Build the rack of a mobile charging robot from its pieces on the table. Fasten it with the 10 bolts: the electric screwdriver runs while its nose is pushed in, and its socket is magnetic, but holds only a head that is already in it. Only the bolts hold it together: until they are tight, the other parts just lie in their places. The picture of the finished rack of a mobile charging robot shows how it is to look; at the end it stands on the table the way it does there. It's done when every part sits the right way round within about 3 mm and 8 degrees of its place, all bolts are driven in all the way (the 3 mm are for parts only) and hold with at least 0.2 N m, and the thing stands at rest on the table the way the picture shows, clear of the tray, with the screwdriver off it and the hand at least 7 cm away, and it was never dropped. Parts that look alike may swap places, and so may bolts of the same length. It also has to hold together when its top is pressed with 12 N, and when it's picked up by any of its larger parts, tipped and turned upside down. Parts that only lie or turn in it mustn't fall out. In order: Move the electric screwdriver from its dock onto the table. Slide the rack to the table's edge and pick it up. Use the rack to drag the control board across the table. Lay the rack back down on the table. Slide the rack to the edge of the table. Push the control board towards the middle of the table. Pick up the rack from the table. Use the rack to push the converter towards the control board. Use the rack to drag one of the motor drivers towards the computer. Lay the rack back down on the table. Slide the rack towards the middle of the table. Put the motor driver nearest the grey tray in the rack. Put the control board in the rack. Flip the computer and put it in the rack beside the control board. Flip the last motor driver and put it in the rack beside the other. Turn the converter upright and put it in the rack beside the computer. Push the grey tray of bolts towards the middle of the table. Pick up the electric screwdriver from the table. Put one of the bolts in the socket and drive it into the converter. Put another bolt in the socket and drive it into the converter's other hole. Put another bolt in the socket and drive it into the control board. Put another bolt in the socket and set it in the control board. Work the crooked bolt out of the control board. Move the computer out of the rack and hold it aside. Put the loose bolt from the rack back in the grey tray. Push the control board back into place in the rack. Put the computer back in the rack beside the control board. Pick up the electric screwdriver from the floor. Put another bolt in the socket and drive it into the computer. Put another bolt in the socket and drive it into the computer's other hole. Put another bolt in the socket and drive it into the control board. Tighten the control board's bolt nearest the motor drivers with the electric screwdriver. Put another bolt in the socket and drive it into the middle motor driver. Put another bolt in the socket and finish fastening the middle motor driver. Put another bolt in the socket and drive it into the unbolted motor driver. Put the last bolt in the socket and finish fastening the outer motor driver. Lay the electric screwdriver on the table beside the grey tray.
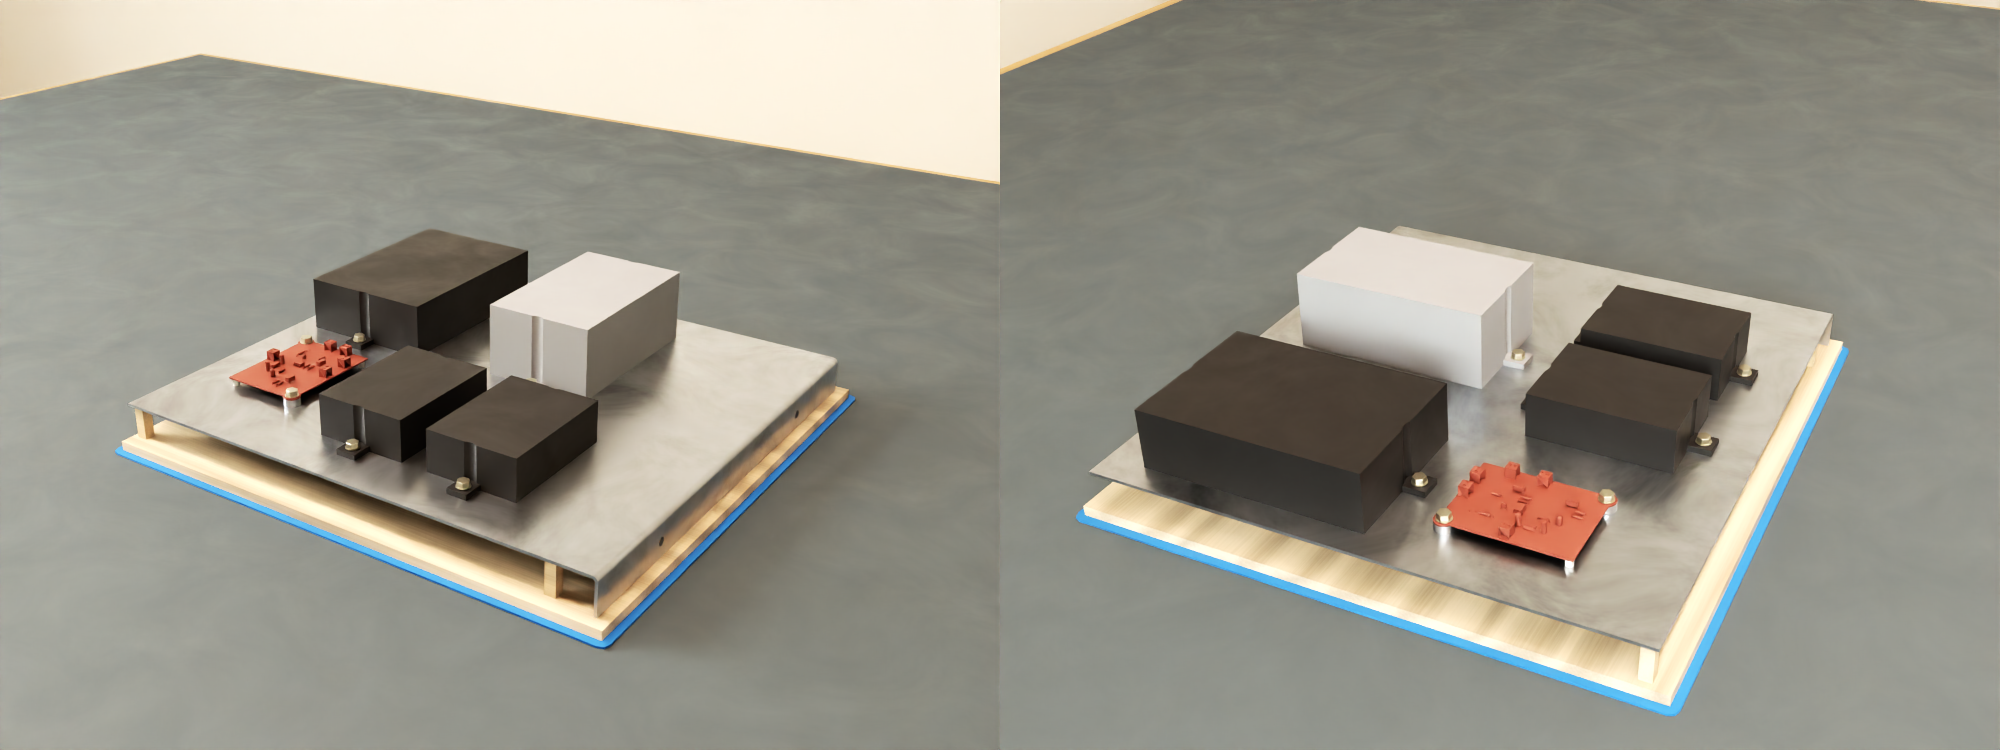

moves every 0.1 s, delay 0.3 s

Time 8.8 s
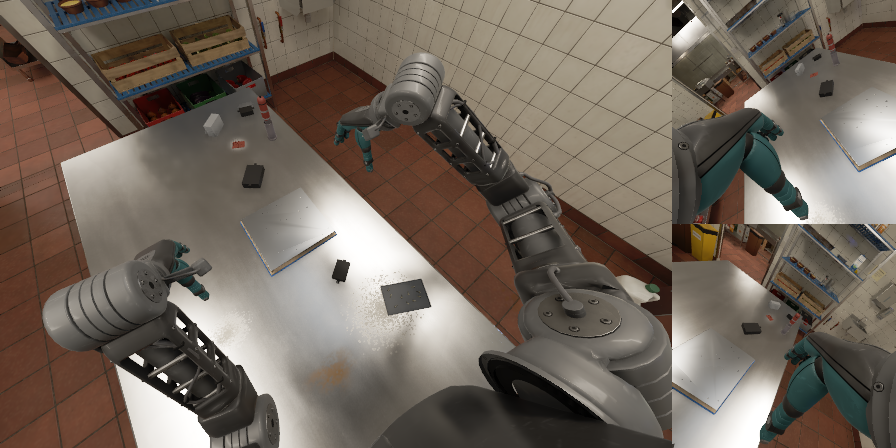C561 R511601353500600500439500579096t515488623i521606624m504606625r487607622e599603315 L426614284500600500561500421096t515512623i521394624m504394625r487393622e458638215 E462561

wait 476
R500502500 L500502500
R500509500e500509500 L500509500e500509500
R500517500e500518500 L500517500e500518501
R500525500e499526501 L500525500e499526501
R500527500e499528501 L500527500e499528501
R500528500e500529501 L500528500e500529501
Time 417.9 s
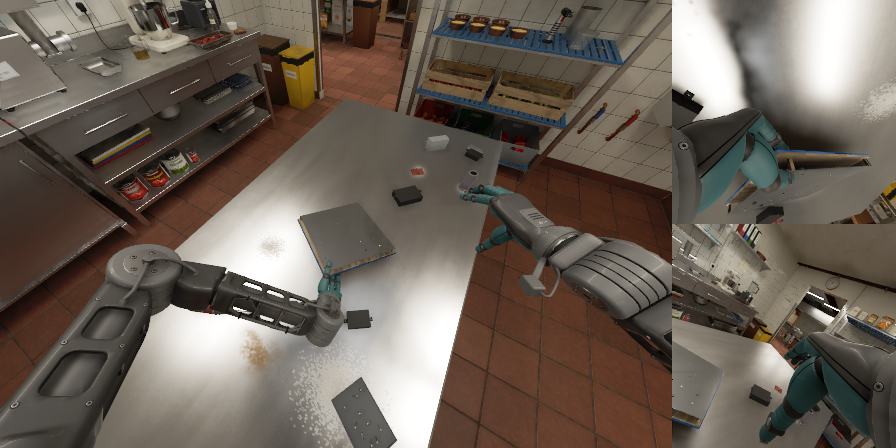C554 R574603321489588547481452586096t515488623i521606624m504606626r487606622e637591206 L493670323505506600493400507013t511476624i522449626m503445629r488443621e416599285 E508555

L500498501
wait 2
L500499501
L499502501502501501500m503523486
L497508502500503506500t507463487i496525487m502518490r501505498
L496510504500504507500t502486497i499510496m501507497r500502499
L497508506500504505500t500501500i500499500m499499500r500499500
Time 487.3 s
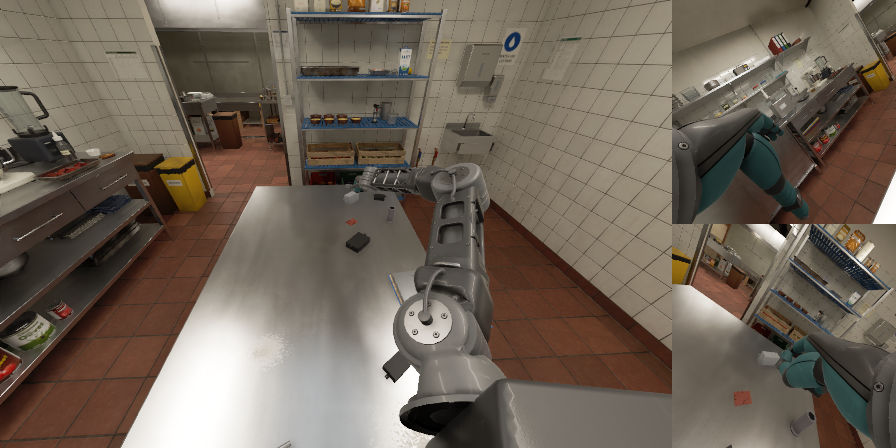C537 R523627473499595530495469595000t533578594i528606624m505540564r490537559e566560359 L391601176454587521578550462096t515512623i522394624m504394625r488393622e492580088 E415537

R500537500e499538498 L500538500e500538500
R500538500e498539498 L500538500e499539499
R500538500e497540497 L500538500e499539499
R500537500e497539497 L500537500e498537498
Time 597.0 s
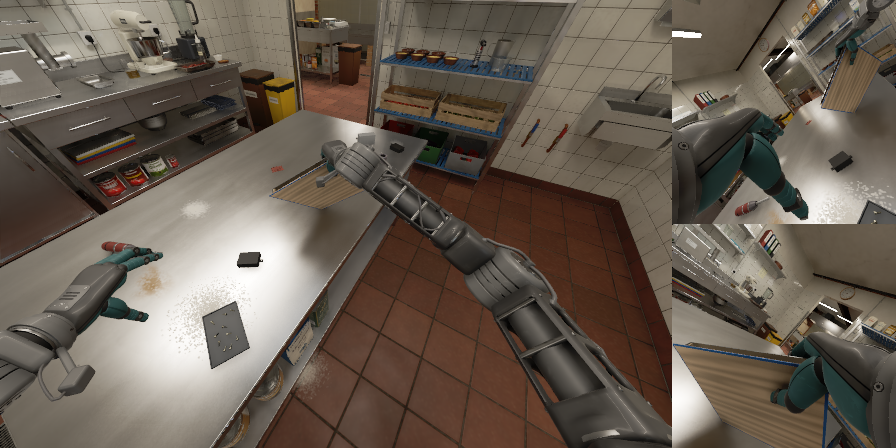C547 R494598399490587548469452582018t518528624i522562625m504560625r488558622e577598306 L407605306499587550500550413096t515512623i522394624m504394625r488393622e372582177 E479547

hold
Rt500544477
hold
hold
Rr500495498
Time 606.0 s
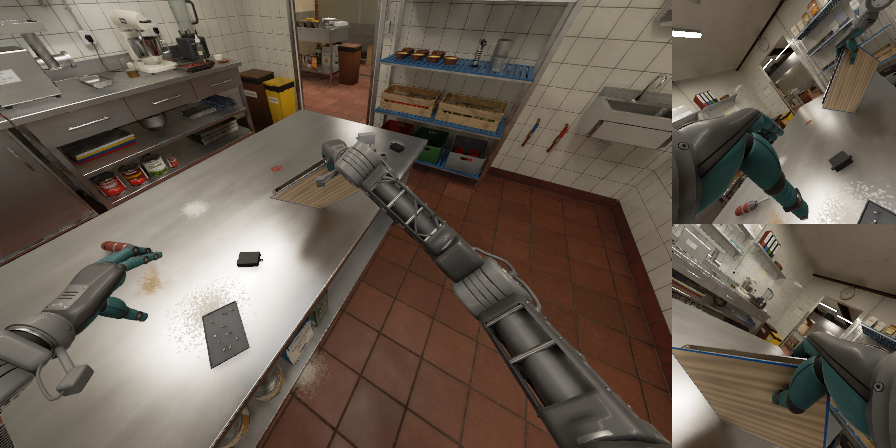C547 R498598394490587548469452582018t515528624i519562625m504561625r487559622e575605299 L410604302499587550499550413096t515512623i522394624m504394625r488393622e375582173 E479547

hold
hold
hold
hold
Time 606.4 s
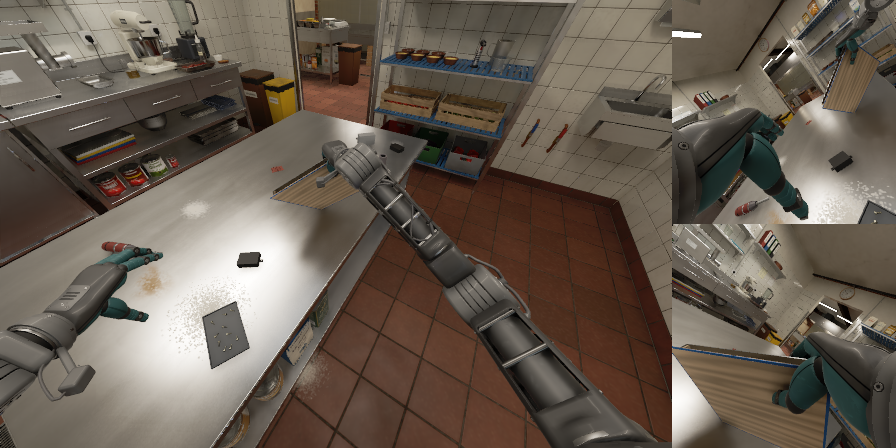C547 R494599399490587548469451582018t515528624i519562625m504561625r487559622e570608303 L407605306499587550500550413096t515512623i522394624m504394625r488393622e372582177 E479547

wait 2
R500498500
R500495500502500501500
R500491499505500503500
R500487499506500503500
R500484499507500503500m501489495
R501485500507500503500i500474488r501492497
R501486500508499503500t503543478
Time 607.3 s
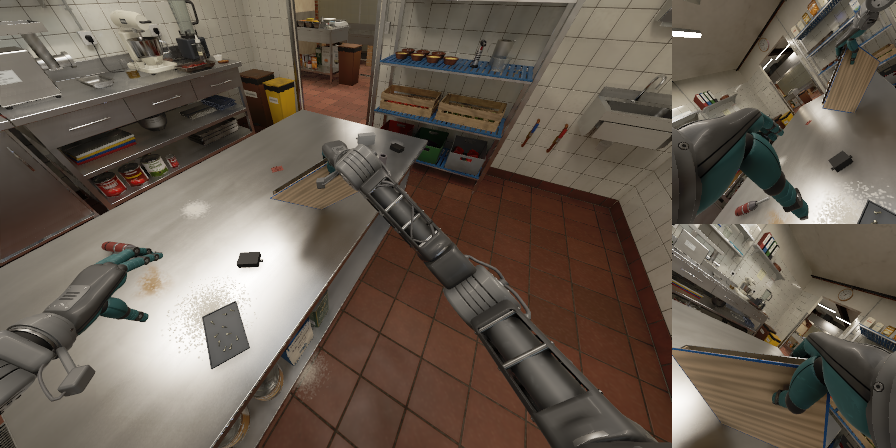C547 R494598399489586550470449581019t515528624i519562625m504561625r487560622e570609303 L407605306499587550500550413096t515512623i522394624m504394625r488393622e372582177 E479547

R501486499508499504500m500488494
R501487498508500504500i496475488r501489496
R502485495506501503500t505544478r501488495
R504483492505502503500
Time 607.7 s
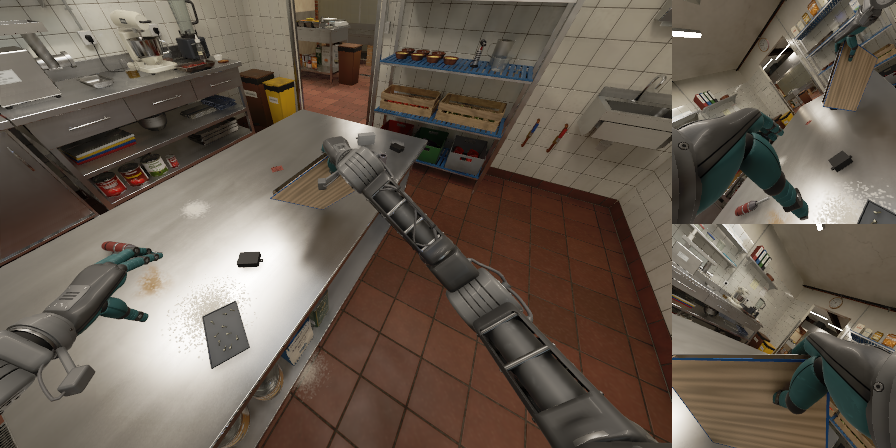C547 R494594399485581557471442576019t514528624i524562626m505562626r487562623e572610302 L407605306499587550500550413096t515512623i522394624m504394625r488393622e372582177 E479547

R505481489504503503500t506544478
R506484488504503503500t507544478r501490496
R504489493
hold
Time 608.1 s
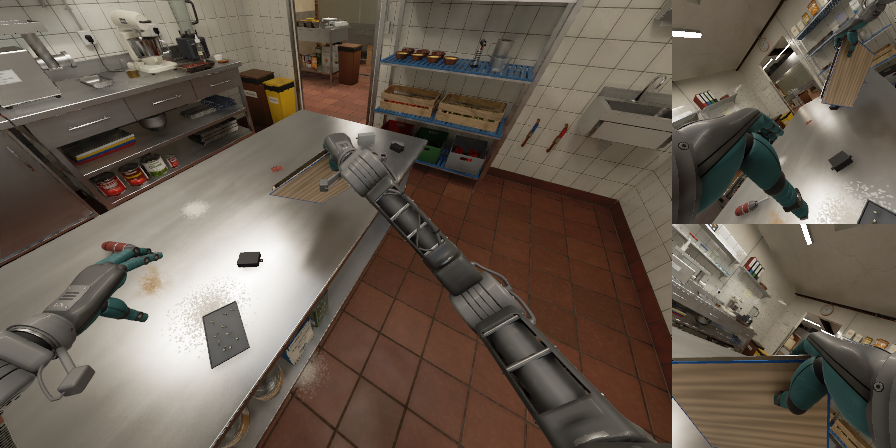C547 R495589397483576562475436572019t512528624i520561625m505562626r487562623e574612301 L407605306499587550500550413096t515512623i522394624m504394625r488393622e372582177 E479547

R500496501
Rt507544478
hold
hold
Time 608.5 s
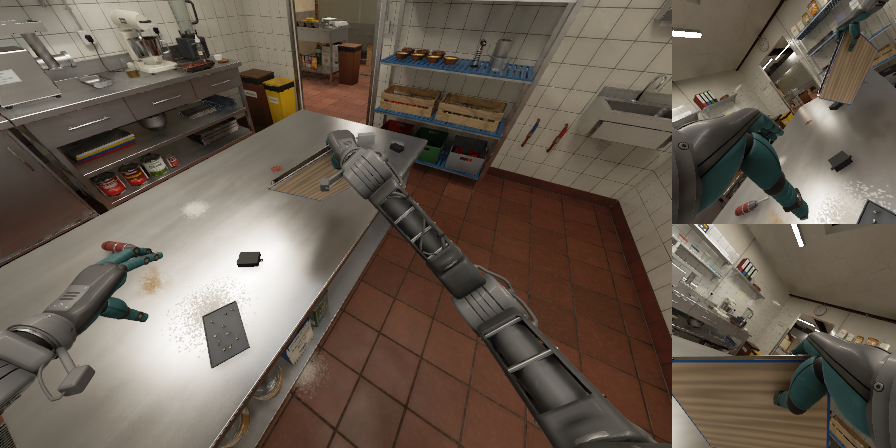C547 R497586394483575564478434572019t513528624i520561625m505562626r487562623e575613301 L407605306499587550500550413096t515512623i522394624m504394625r488393622e372582177 E479547

Rt507544478r501490496
hold
hold
Rt508544478
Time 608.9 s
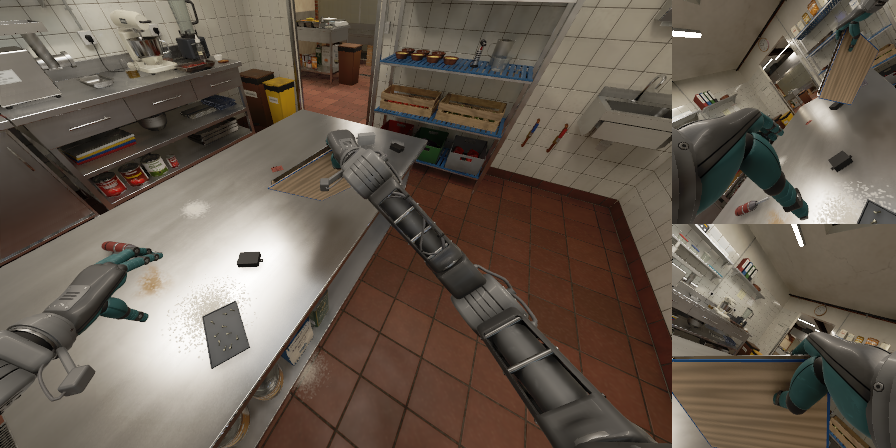C547 R497586394483575564478434572019t513528624i520562625m505562626r487562623e575613301 L407605306499587550500550413096t515512623i522394624m504394625r488393622e372582177 E479547

hold
hold
hold
Rm500488494
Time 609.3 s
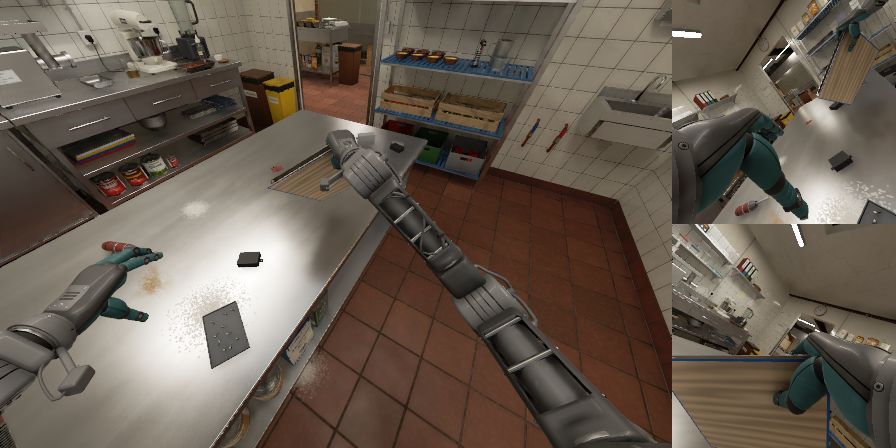C547 R497586394483575564478434572019t514528624i520562625m505562626r487561623e575613301 L407605306499587550500550413096t515512623i522394624m504394625r488393622e372582177 E479547

hold
hold
hold
Rt505544478
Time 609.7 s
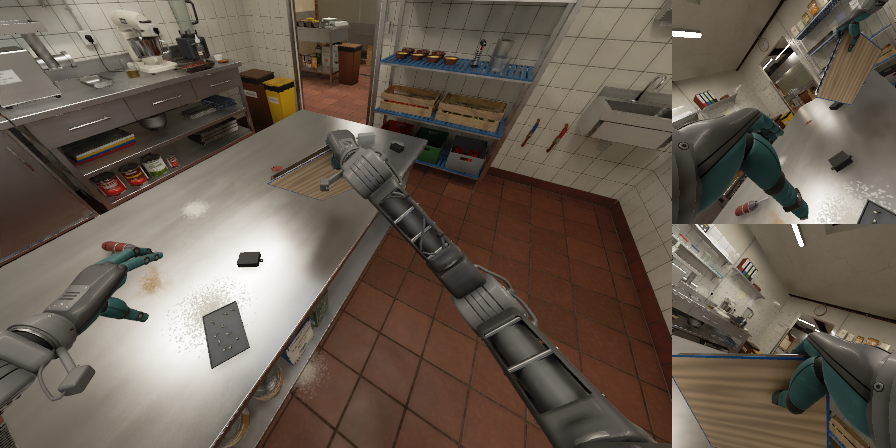C547 R497586394483575564478434572019t515528624i520562625m504561626r487560622e575613301 L407605306499587550500550413096t515512623i522394624m504394625r488393622e372582177 E479547

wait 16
Rm501488493
hold
Rt504544479r501493497
hold
hold
hold
hold
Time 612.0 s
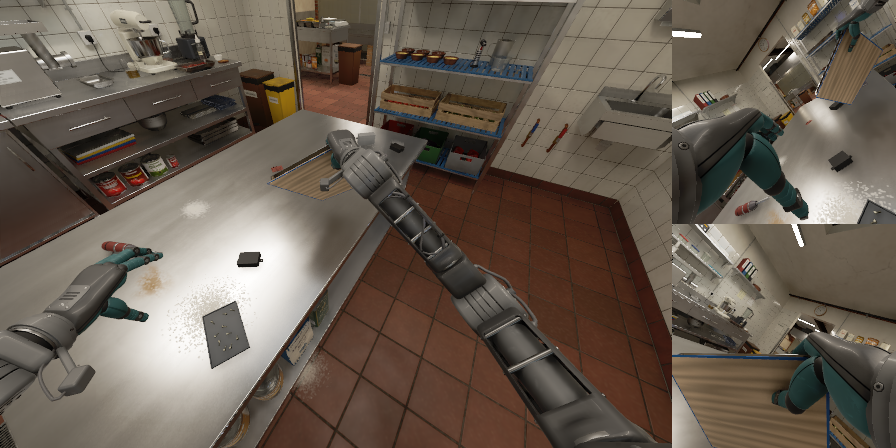C547 R497586394483575564478434572019t515528624i520562625m505561626r487560622e575613301 L407605306499587550500550413096t515512623i522394624m504394625r488393622e372582177 E479547

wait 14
Rt504543479
hold
hold
hold
hold
hold
hold
hold
hold
hold
hold
hold
Ri500474487
hold
hold
hold
hold
hold
hold
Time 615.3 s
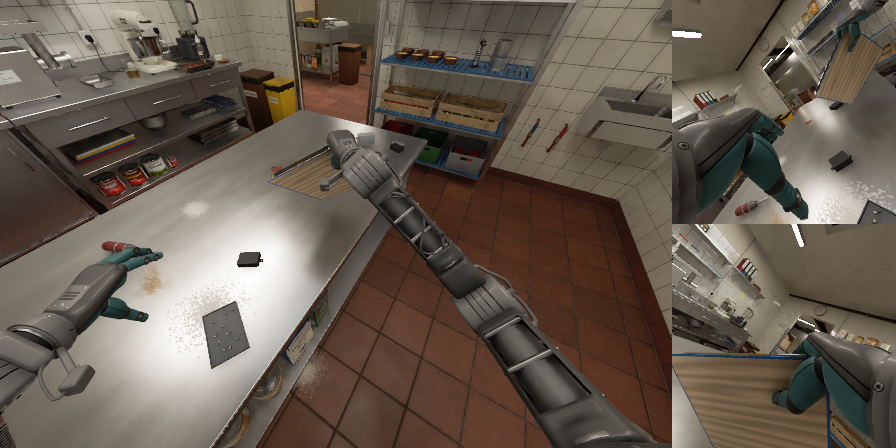C547 R497586394483575564478434572019t515528624i518562625m504561625r487559622e575613301 L407605306499587550500550413096t515512623i522394624m504394625r488393622e372582177 E479547

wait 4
Rt503543479 L500500502
B504502500
B510507500
B517513500
R497495502503500501500 B524519500
B532524500
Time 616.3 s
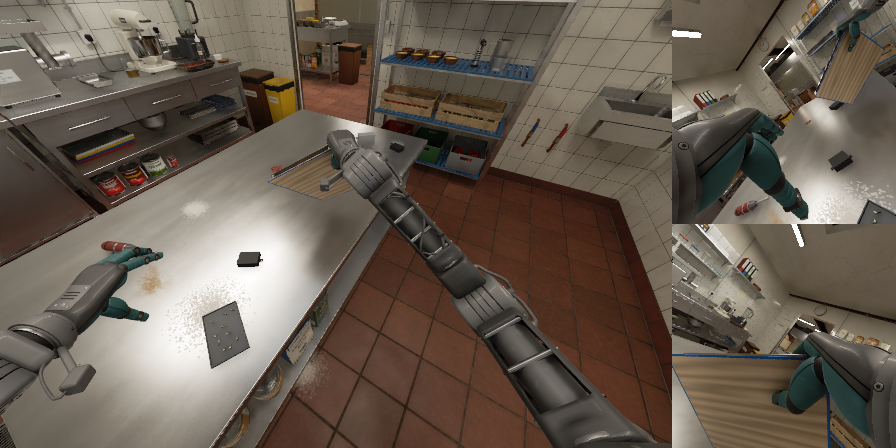C547 R496586394483575564478434572019t515528624i518562625m504561625r487559622e574613301 L407605306499587550500550413096t515512623i522394624m504394625r488393622e372582178 E479547

B538529500
B544534500
Rr501494498 B548537500
Ri502473487 B553540500
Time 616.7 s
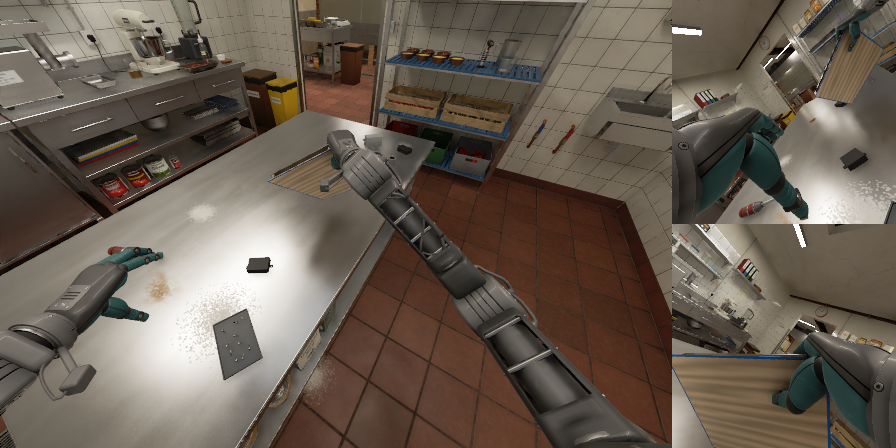C547 R495582391483575564478433571019t515528624i518562625m504561625r487559622e574609297 L404602304499587550499550413096t515512623i522394624m504394625r488393622e371579174 E479547

B555542500
B557544500
Ri500474488 B558544500
B558544500
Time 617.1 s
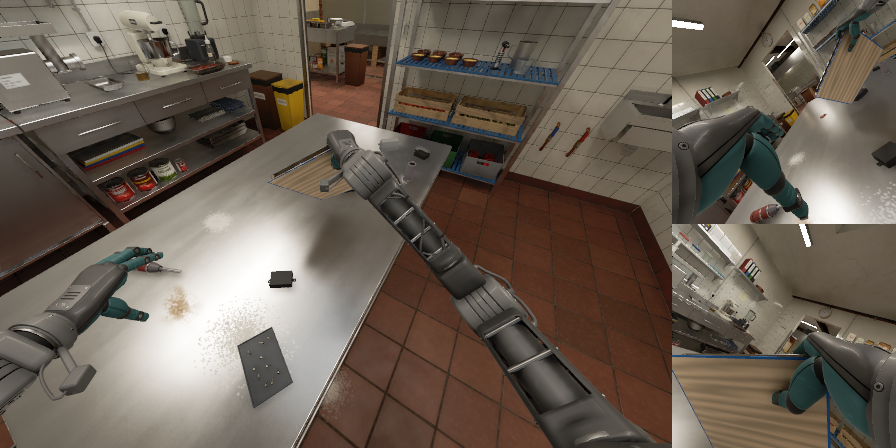C547 R494578396483574564478433571019t515527624i519562625m505561625r488559622e575605301 L404598308499587550500550413096t515512623i522394624m504394625r488393622e372575178 E479547

R501496501 B557544499
Ri501474487r500493497 B555542499
Ri502473487 B552540500
Ri500474487 B548537500
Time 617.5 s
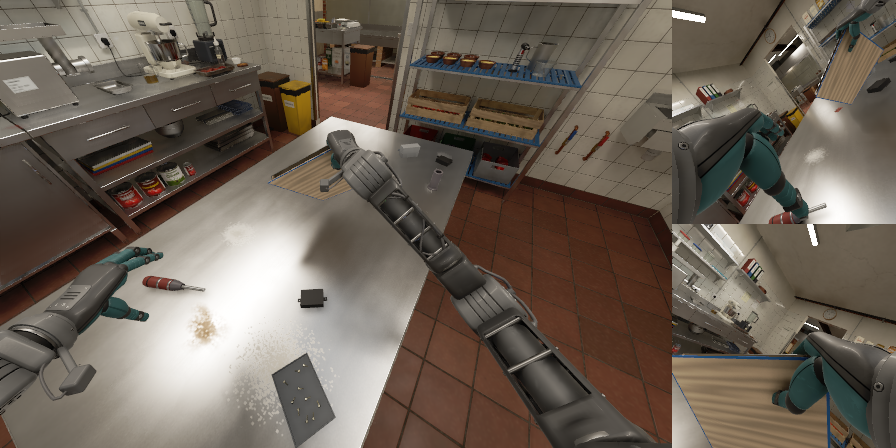C546 R496581394483574565478433571019t515528624i518562625m505561625r488559622e577609298 L406601306499587550499550413096t515512623i522394624m504394625r488393622e374578176 E479547

Ri498475488 B543533500
B537528500
Ri497476488 B531523500
Ri495478489 B524518500
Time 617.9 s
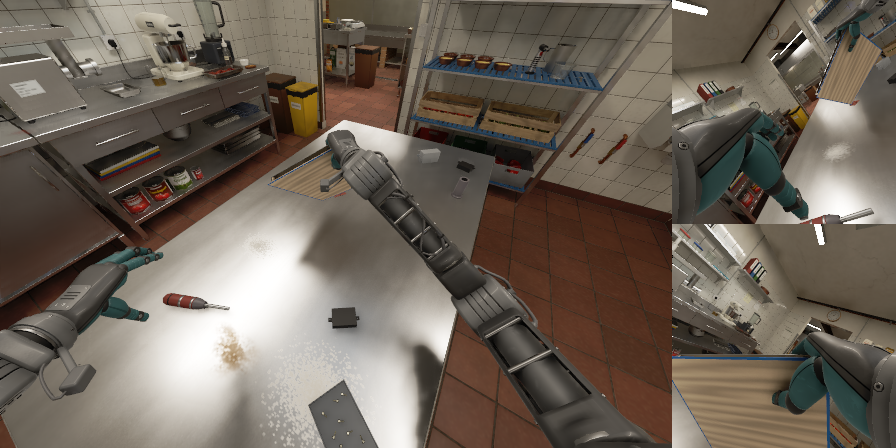C547 R496581392483574565479433571019t515527624i522562625m505561625r487560622e576609296 L406601305499587550499550413096t515512623i522394624m504394625r488393622e373578175 E479547

Ri497476489 B516513500
Ri500474488 B509507500
Rt504544479i496476488
hold
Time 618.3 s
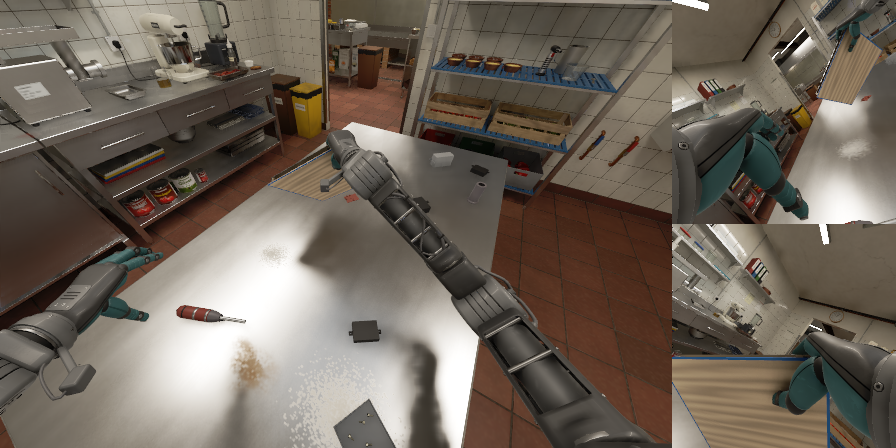C547 R496583391483574565479433571019t515527624i522562625m505561625r487560622e575611297 L406602304499587550499550413096t515512623i522394624m504394625r488393622e372580175 E479547

hold
Ri493479490m500489494r501491496
Rt506545479r501490496
Rt507545479
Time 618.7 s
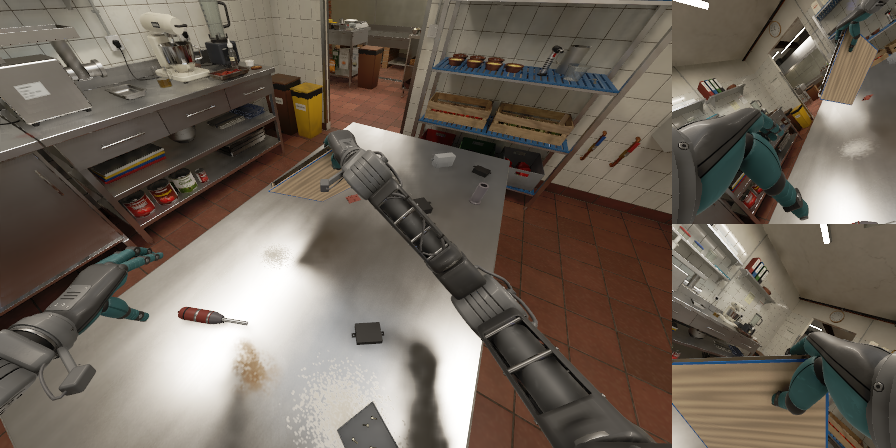C547 R498583396482574564478433571019t514526624i528559625m505561625r487562623e576611303 L408603308499587550500550413096t515512623i522394624m504394625r488393622e374580179 E479547

Ri497477489
Rt507545479
hold
hold
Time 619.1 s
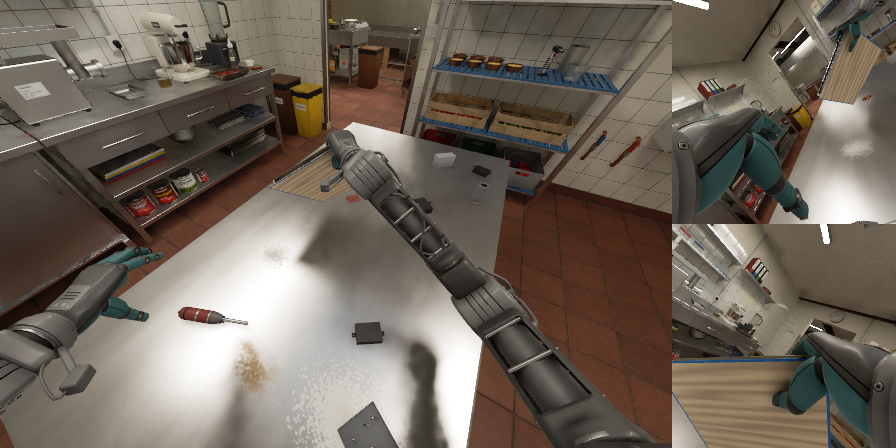C547 R498583396482574564478433571019t514526624i522561625m505560625r486559622e576611303 L408603308499587550500550413096t515512623i522394624m504394625r488393622e374580179 E479547

Rt506546478m499490495
hold
Ri491478489m500490495r502490496
Rt507546478
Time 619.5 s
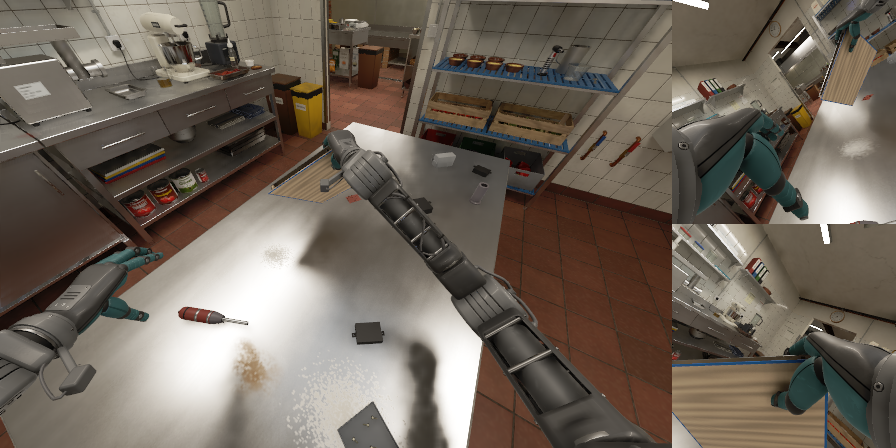C547 R498583396482574564478433571019t515525625i529559625m505560625r487561623e576611303 L408603308499587550500550413096t515512623i522394624m504394625r488393622e374580179 E479547

Ri493477488
Rt507546478r501493497
Ri500475488m500492496r500497499
Rt501546478i496474487m500493497r500498499
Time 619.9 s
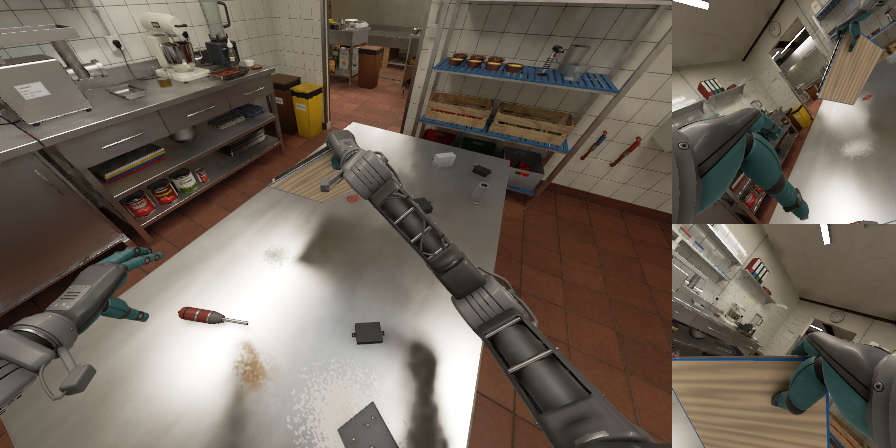C547 R498583396482574564478433571020t516526625i519561625m504559624r488557621e576611303 L408603308499587550500550413096t515512623i522394624m504394625r488393622e374580179 E479547

Rt503546478r500495498
Rt504547477i498475488
Rt504547477
Rt504546478
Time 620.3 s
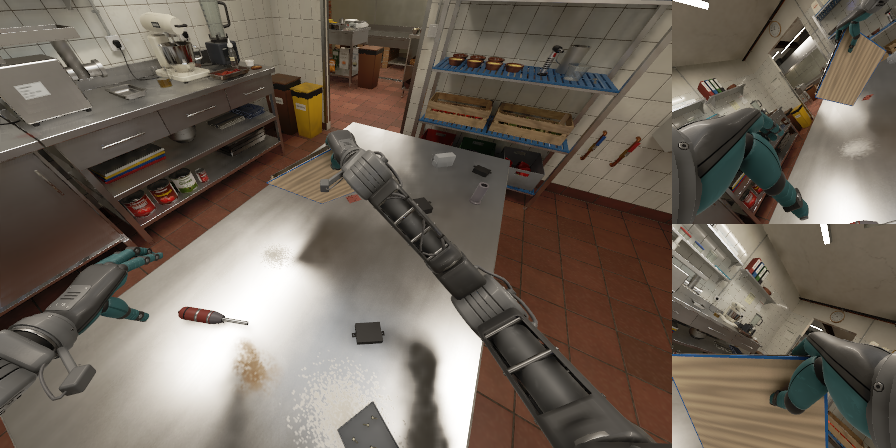C547 R498583396482574564478433571020t517526625i521561625m504559624r488557621e576611303 L408603308499587550500550413096t515512623i522394624m504394625r488393622e374580179 E479547

hold
hold
hold
Rt503546478
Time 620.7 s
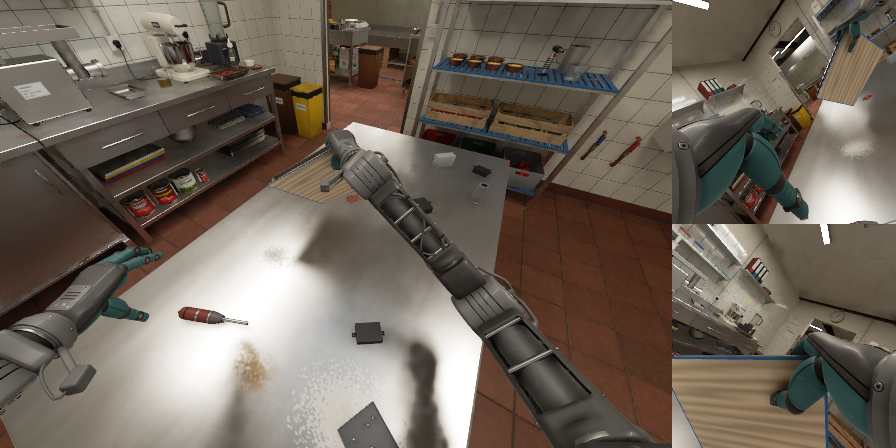C547 R498583396482574564478433571020t517525625i523561625m504559625r488558622e576611303 L408603308499587550500550413096t515512623i522394624m504394625r488393622e374580179 E479547

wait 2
Ri497475487
hold
Ri498475488
Ri501476489
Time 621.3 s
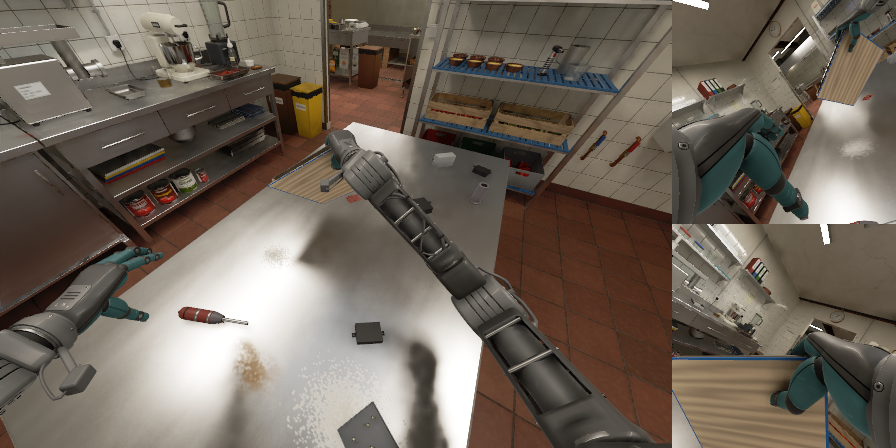C547 R498583396482574565478433571020t516525625i523561625m504559625r488558622e576611303 L408603308499587550500550413096t515512623i522394624m504394625r488393622e374580179 E479547

hold
hold
Rt504547477
hold
